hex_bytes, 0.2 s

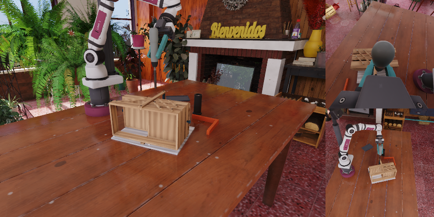R -35 76 776, -33 77 -55, -86 0 52, 29. Camera 395, 0 36 93, 100 1 0

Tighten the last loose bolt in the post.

6F17D0716800800800FF2
